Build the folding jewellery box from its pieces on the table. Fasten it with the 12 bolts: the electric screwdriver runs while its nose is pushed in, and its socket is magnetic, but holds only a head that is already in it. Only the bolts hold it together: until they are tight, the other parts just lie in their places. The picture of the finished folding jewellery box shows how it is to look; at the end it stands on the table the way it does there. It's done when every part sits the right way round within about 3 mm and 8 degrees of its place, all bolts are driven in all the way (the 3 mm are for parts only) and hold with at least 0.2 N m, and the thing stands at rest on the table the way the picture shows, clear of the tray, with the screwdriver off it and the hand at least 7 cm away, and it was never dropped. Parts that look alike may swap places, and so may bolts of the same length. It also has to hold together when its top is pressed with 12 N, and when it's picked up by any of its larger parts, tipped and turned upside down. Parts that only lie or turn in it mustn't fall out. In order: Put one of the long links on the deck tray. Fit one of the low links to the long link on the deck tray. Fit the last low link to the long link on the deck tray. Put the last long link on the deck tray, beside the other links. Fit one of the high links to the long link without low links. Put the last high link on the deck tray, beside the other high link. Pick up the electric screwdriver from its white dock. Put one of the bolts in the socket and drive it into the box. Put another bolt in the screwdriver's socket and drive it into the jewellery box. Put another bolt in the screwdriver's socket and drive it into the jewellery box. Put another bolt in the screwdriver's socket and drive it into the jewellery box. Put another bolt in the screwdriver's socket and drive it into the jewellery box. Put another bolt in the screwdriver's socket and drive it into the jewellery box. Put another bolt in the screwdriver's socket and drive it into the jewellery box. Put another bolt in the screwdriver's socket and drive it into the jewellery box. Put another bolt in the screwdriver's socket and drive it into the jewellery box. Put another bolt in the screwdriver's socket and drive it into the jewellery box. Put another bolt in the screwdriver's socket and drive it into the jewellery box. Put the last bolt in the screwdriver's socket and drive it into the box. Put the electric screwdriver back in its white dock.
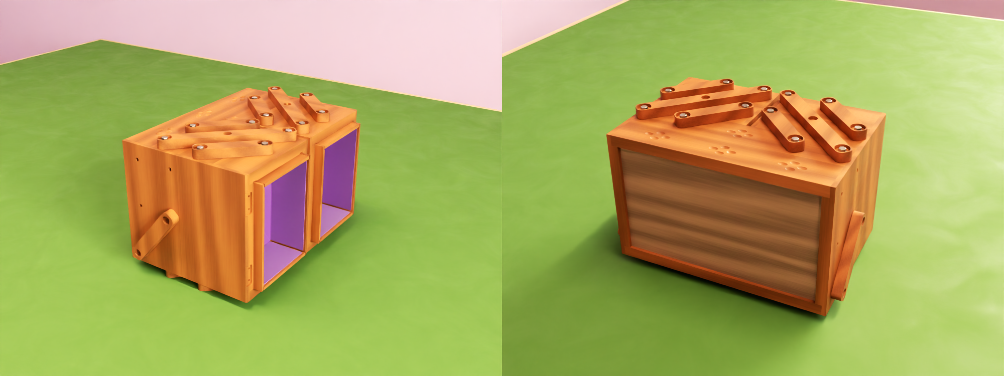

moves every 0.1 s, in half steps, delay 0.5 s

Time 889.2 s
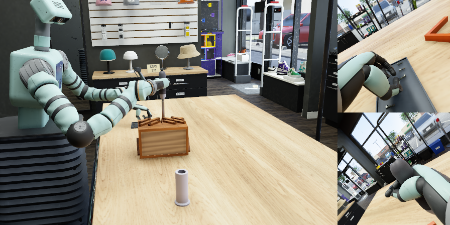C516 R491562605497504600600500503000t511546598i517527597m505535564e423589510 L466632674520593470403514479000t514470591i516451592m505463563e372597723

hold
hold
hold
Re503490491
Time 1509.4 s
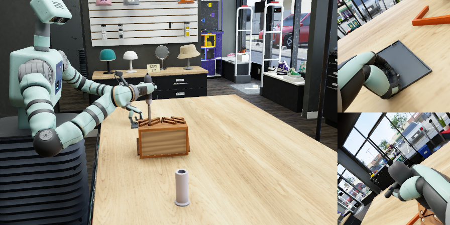C516 R479561583511496599599503490000t511547597i518524596m505535564e401590495 L453636680502594467400501495000t515467590i516456592m505463559e367586733

R494418529509496503500 L511426478471494494500
R496420539510494502500 L513434476467494493500e498500500
R495430549512494502500 L510442474465494493500
R493448562515492504500 L511450476464492491500
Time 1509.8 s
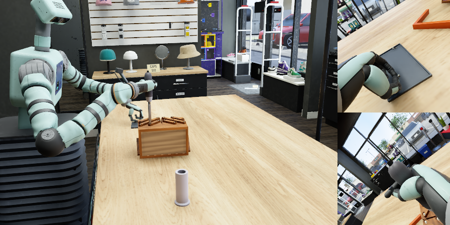C516 R479555584511495599599504490000t511547597i518524596m505535564e405590497 L454630679503594465400501494000t515467590i516456592m505463559e367582735

R491466574519490505500 L511456478464492491500
R490480582521492505500 L509460476463492493500
R491492586523492505500 L508460474462492491500
R493496588523490507500 L511464476464492491500
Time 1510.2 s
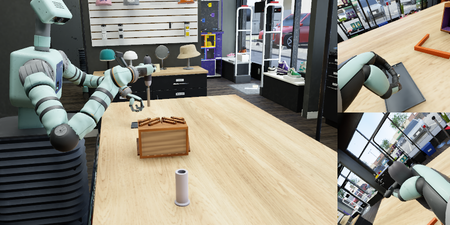C516 R479540590508489599600506493000t511547597i518524596m505535564e414588501 L456616674508586449401503490000t515467590i516456592m505463559e368581736

R495498588523490507500 L513470476465492493500
R493500586523488503500 L515472476465492493500
R490502582522484501500 L514476474464492491500
R489500564520482497500 L512478470464492491500
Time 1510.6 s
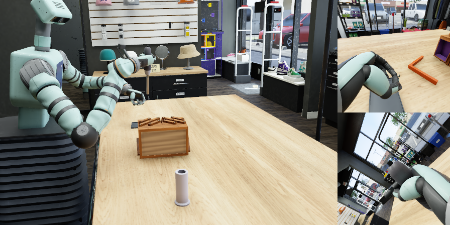C516 R477532608501473596599511502000t511547597i518524596m505535564e426596524 L460604667516566426402505482000t515466590i516456592m505463559e366585733

R490500542516482496500 L512480470465492493500
R491502524512486496500 L514482470469492493500
R494500513508490497500 L512488470473492494500
R497498507 L508494474479494495500
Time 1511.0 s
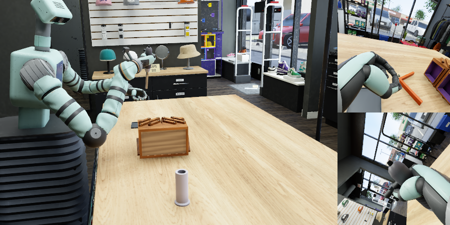C516 R476532627493456590598513513000t511547597i518524596m505535564e427602545 L463597662524542413403504475000t515466590i516456591m505463559e365594727

R498498500500498500500 L506498483485498496500
L502498490491498497500
Lt500499499
L498498498500500500500
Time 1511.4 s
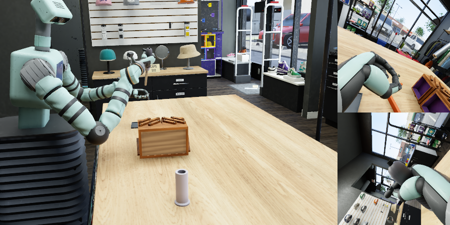C516 R474532636482447583596508526000t511547597i518524596m505535564e428601547 L467593656531518407405502469000t515466590i516456591m505463559e365604717

Ri502492494 Li500501500
hold
L498496498
hold
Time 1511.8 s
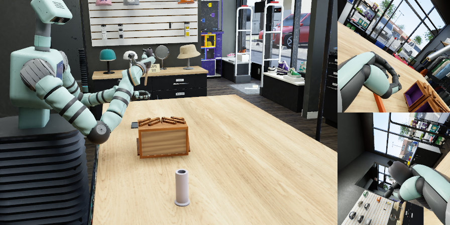C516 R474532637480446582596508528000t511547597i518524596m505535564e429600547 L469593652534508406406501466000t515466590i516456591m505463559e365607714

hold
Lt500499500
hold
hold
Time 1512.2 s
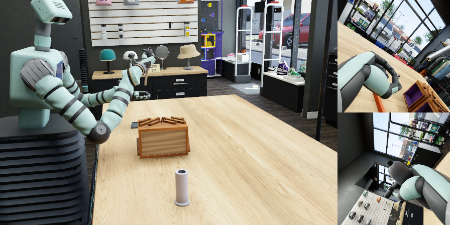C516 R474532637480446582596508528000t511547597i518524596m505535564e429600547 L469593652534508406406501466000t515466590i516456592m505464559e365607713

Li500502499
hold
hold
hold
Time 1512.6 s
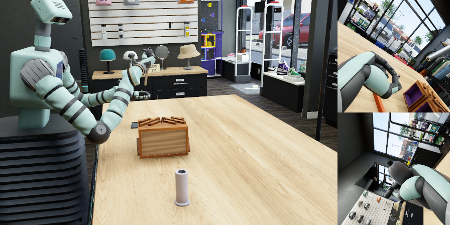C516 R474532637480446582596508528000t511547597i518524596m505535564e429600547 L468593652534508406406501466000t515466590i516456592m505464559e365607713

hold
hold
hold
hold
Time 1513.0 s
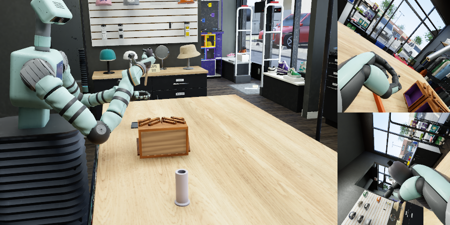C516 R474532637480446582596508528000t511547597i518524596m505535564e429600547 L468593652534508406406501466000t515466590i516456592m505464559e365607713

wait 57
R496498499500500498500
R491508497503498495500
R485520496507494491500
R477534495510490486500t507510494
R475544494512490484500
R477544495512492484500t507510495
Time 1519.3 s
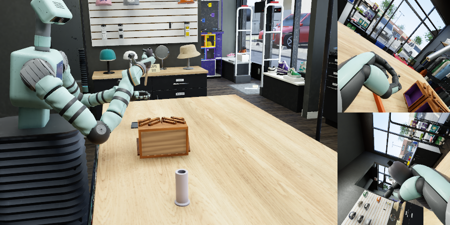C516 R474532637480446582596507528000t511547597i518524596m505535564e429600546 L468593652534508406406501466000t515466590i516456592m505464559e365607713

R482538501510492486500i501493494
R487526506
R491516509i501494495
R495506507i501495496
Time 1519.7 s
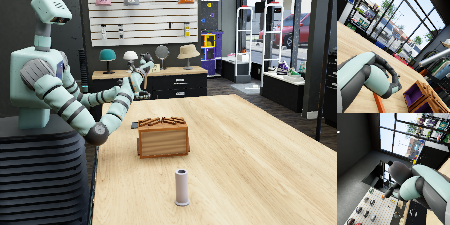C516 R469540636470443577594496534000t511548597i518524596m505535564e429599537 L468593652534508406406501466000t515466590i516456592m505464559e365607713

hold
hold
hold
Rt507511494i501495497
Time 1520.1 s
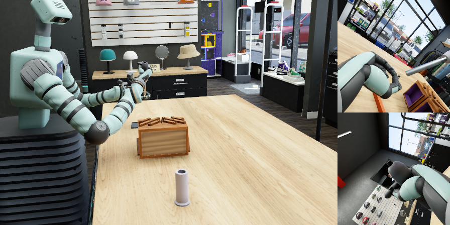C516 R466547637465441573593489536000t511547597i518523594m505535564e430597535 L469593652534508406406501466000t515466590i516456592m505464559e365607713

hold
hold
R496496499i502493495
hold
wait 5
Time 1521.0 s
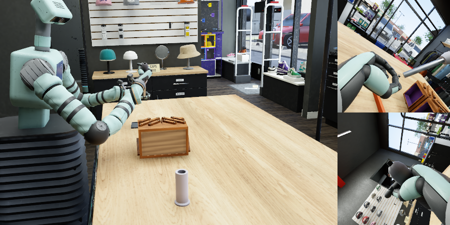C516 R466547637464441573592489537000t511548597i518524596m505535564e430597535 L468593652534508406406501466000t515466590i516456592m505464559e365607713

hold
hold
Rt506510495
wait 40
R498498500
R498498502
R498498502
R498500502
R496500503
R496500501
R496500501
hold
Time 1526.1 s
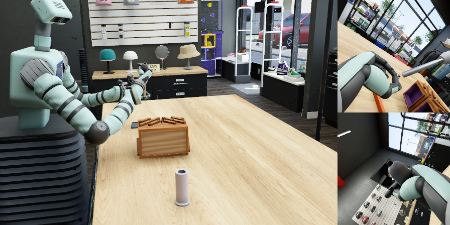C516 R466548638464441573592489537000t511548597i518524596m505535564e430597535 L468593652534508406406501466000t515466590i516456592m505464559e365607713

R498496502i501494495
hold
R498494502t506511494
Ri501495496
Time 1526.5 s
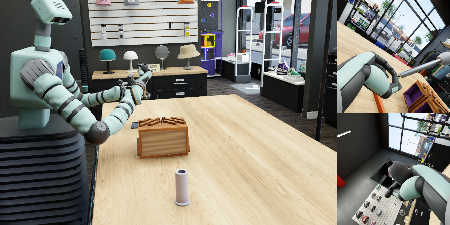C516 R466549638464441573592489537000t511548597i518524596m505535564e430597535 L468593652534508406406501466000t515466590i516456592m505464559e365607713

R496494501i501495497
R494494501
R494496499
R493498497i502493495
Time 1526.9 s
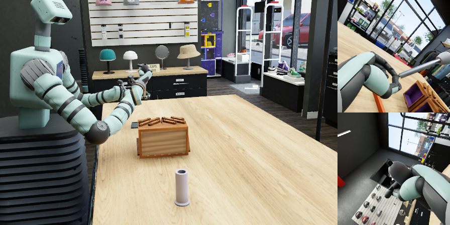C516 R467549639464442573592489537000t511548597i518524595m505535564e430597536 L469593652534508406406501466000t515466590i516456592m505464559e365607713

R495498497502498498500
R497498496501494496500e513484492
R496498501499492494500
R497496505497494494500
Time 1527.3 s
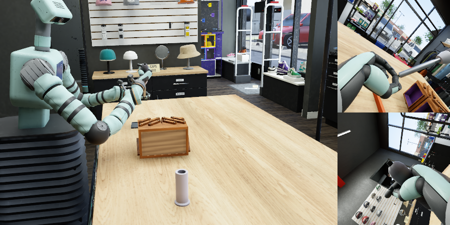C516 R466548639464441573592489537000t511548597i517525596m505536564e430597536 L468593652534508406406501466000t515466590i516456592m505464559e365607713

R497492509493502497500
R496488513490510503500
R496488515489514506500
R496490515489516506500
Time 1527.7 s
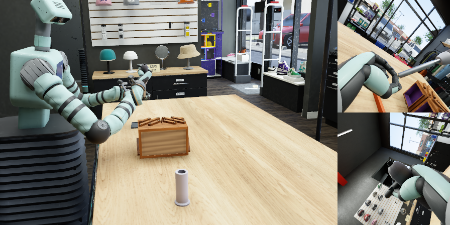C516 R465549639460442571591487540000t511548597i518524596m505536564e432595535 L469593652534508406406501466000t515466590i516456592m505464559e365607713

R494492511492508501500
R495494507495498497500
R494496503497494494500
R496496501497492494500
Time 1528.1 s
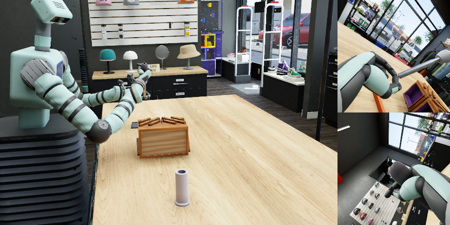C516 R466548642465446577593491536000t511548597i518524596m505536564e430598538 L468593652534508406406501466000t515467590i516456592m505464559e365607713

L498496498
R496496499
R495494497
hold
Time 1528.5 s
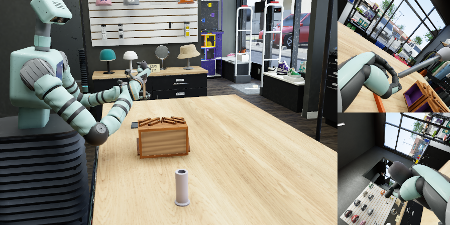C516 R465548644466450580593491535000t511548597i518524596m505536564e430599540 L469593652534508406406501466000t515467590i516456592m505464559e365607714

R497490494
R497488494
R499486492
R499484492
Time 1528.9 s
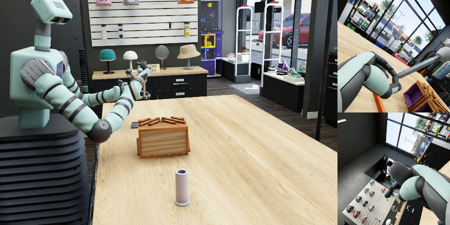C516 R465548644463451579592491537000t511548597i518524596m505536564e432596538 L468593652534508406406501466000t515467590i516456592m505464559e365607714

R499486492
R499486492
R499490494t506510495
hold
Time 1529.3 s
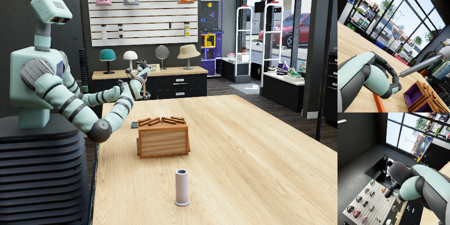C516 R465546643463451579592491537000t511548597i518524596m505536564e432596538 L469593652534508406406501466000t515467591i516456592m505464559e365607714

hold
hold
hold
hold
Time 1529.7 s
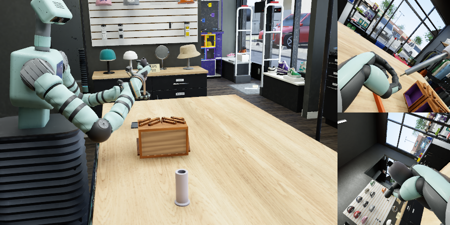C516 R465544642463451579592491537000t511548597i518524596m505536564e432595537 L468593652534508406406501466000t515466590i516457592m505464558e365607714

hold
hold
hold
hold
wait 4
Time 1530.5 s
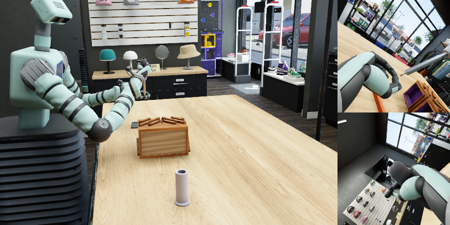C516 R465544642463451579592491537000t511548597i518524596m505536564e432595537 L468593652534508406406501466000t515466590i516457592m505464558e365607714

hold
hold
hold
hold
hold
hold
hold
Rt507510495
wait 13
Ri501493494
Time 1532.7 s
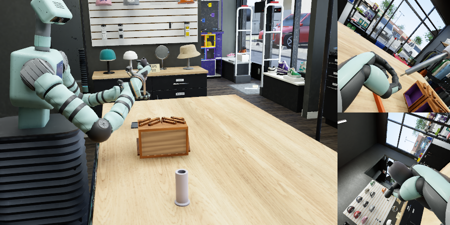C516 R465544642463451579592491537000t511548597i518524596m505536564e432595537 L468593652534508406406501466000t515466590i516457592m505464558e365607714

hold
hold
Ri501495496
Ri501495497
hold
hold
Ri501493495
Ri502493494
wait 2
Rt506511494i501495497
hold
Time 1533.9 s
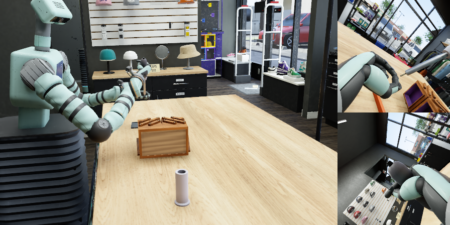C516 R465544642463451579592491537000t511548597i518524595m505536564e432595537 L468593652534508406406501466000t515466590i516457592m505464558e365607714

hold
Ri501493495
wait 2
Ri502493494
hold
Rt506510495
Ri501495497
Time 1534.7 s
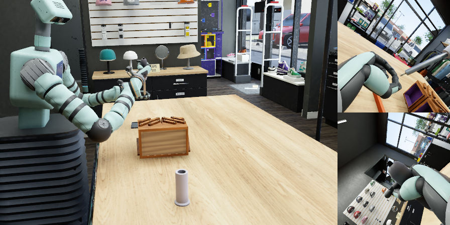C516 R465544642463451579592491537000t511548597i517524596m505536564e432595537 L468593652534508406406501466000t515466590i516457592m505464558e365607714

hold
hold
Ri501493495
hold
hold
Ri502493494
hold
hold
Ri501495497
hold
hold
Ri501493495
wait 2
Ri502493494
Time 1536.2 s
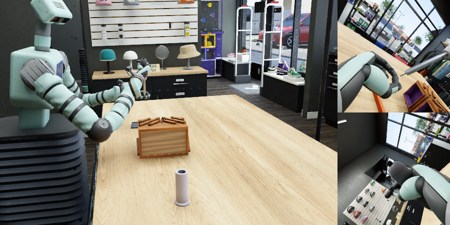C516 R465544642463451579592491537000t511548597i518524596m505536564e432595537 L468593652534508406406501466000t515466590i516457592m505464558e365607714

hold
hold
Ri501495497
Rt507511494
hold
Ri501493495
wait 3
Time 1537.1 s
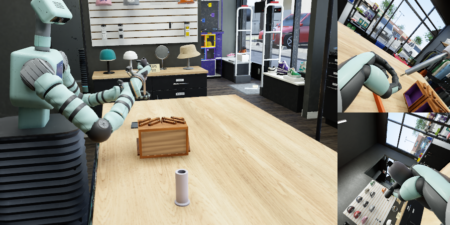C516 R465544642463451579592491537000t511548597i518525596m505536564e432595537 L468593652534508406406501466000t515466590i516457592m505464558e365607714

Ri502493494
hold
Rt506510495
Ri501495497
hold
hold
Ri501493495
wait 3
R500494498i502493494 L498498500502500500500t501497498i501503498
R504488489498504500500 L501500504508502499500t501491495i502509495m500500499
R513484480496510503500i502494495 L505500509514504498500t501489494i502510494m500500498
R528488470491518507500i501495497 L509504517522504497500t502484490i503514489m500500497
R542494459485526510500 L511508523528506496500t503483488i504515487
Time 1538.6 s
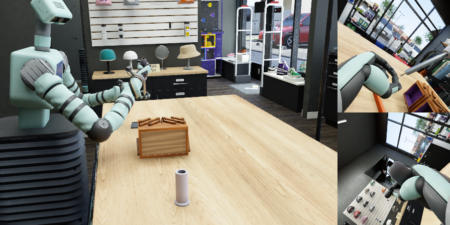C516 R465544642463451579592491537000t511548597i517524596m505536564e432595537 L468593652534508406406501466000t515466590i516457592m505464558e365607714

R553498450483530509500 L514510524532508495500t502488492i502511492m500500501
R560500443481530507500i501493495 L514512526534508495500t501497497i501502497m500499503
R562502438481530507500 L513512522534508497500t500503500i499496500m500500504
R563504436481528507500 L513514520536508497500i499496500m500500505
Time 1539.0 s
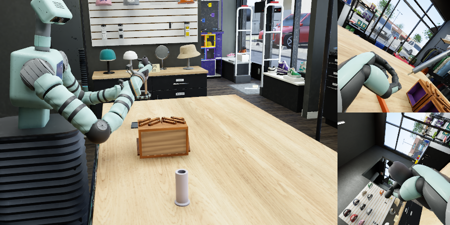C516 R470543638471453584595495530000t511548597i518524595m505536564e430598537 L470594655532517407405506469000t515465590i516457592m505464557e368602719

R563506436481528505500 L511518519534508497500t499504501i499495501
R561506434480528503500 L511518519534506499500t500503501e522476509
R559508435480528503500i502493494 L510518515534506499500
R559508435480530501500 L508522511534508499500
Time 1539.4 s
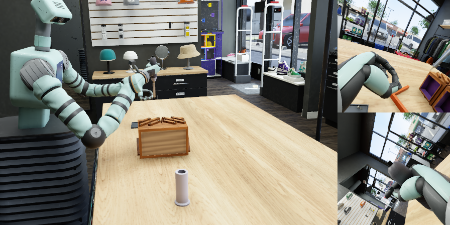C516 R482543628491463592599502511000t511548597i518524596m505536564e426601537 L473598660528536411404515476000t515465590i517457591m505463558e372593726

R559508435480530501500i502494495e509484480 L506524511534508499500
R557508437482528501500t507511494i501495497 L506526513534508499500
R552506444484524500500 L506528511534508499500
R542508455486520500500 L505530509534508499500
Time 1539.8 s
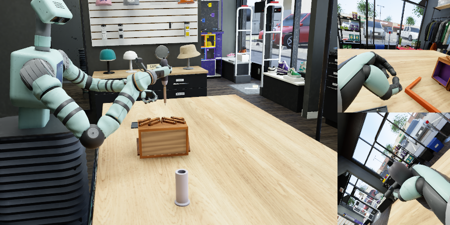C516 R499547613514479597599506487000t511548597i518524595m505536564e427598530 L476604665523560423403522488000t515469591i516452592m505463562e378584731

R524514474492514499500i501493495 L507530507535508501500
R509518491 L505530507535508501500
R500510498 L505532505535508501500
R496500501498502500500 L505532505535506501500
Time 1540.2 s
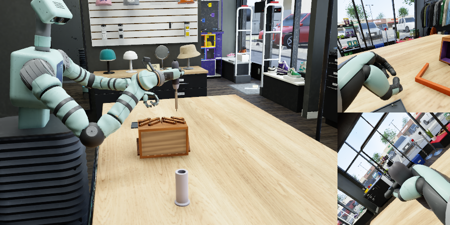C516 R512550599533492594594504467000t511548597i518524596m505536564e428595526 L478611669520577440403524500000t515470591i516451592m505463562e382581731

Ri502493494 L503534506535506501500
L503534504533508503500
R498496498t506510495i501494495 L503530504529506502500
Ri501495497 L500524502524504500500
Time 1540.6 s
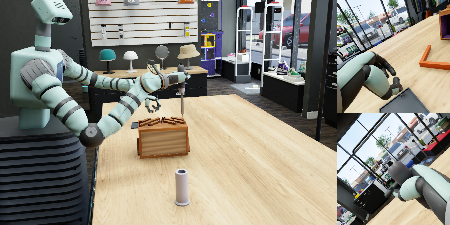C516 R516554595539495592592502461000t511548597i517524596m505536564e427596527 L480619671516591461403522512000t515470591i516451592m505463562e386581730

L500516502518504501500
L500510502512502500500
Ri502493495 L498504500
hold
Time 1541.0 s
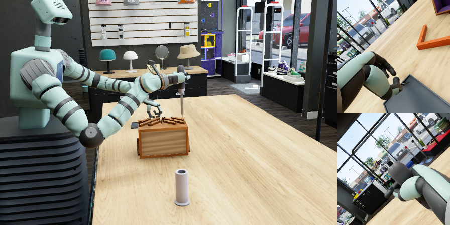C516 R516554595540495592592502460000t511548597i518523594m505536564e427596527 L481628673513598483404517522000t515470591i516451592m505463562e391582727

hold
hold
hold
hold
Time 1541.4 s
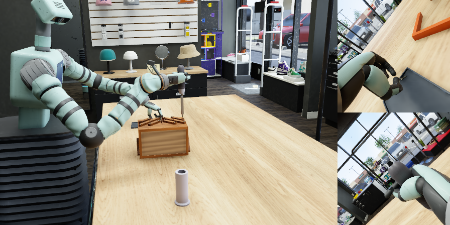C516 R516554595540495592592502460000t511548597i518525596m505536564e427596527 L481631673513599493404514525000t515470591i516451592m505463562e392583725

hold
hold
Rt507510495
hold
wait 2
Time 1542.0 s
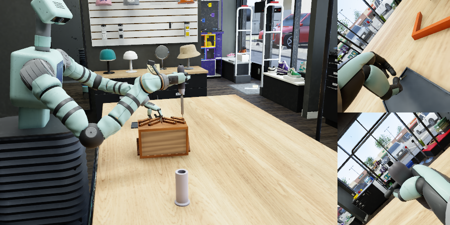C516 R516554595540495592592502460000t511548597i518524596m505536564e427596527 L481631673513599492404514525000t515470591i516451592m505463562e392583725

hold
hold
hold
hold
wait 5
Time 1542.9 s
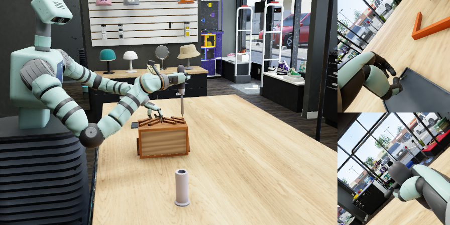C516 R516554595540495592592502460000t511548597i518524596m505536564e427596527 L481631673513599492404514525000t515470591i516451592m505463562e392583725

hold
hold
hold
hold
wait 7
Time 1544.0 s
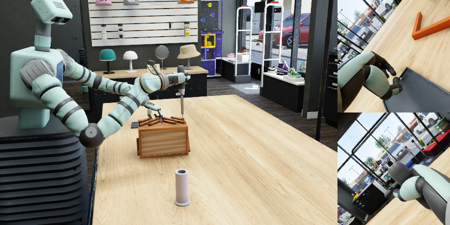C516 R516554595540495592592502460000t511548597i518524596m505536564e427596527 L481631673513599492404514525000t515470591i516451592m505463562e392583725

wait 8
Ri502493494
hold
hold
Ri501495497
hold
hold
Ri502493495
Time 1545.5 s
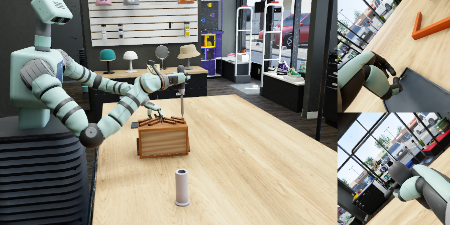C516 R516554595540495592592502460000t511548597i518524595m505536564e427596527 L481631673513599492404514525000t515470591i516451592m505463562e392583725

hold
hold
hold
hold
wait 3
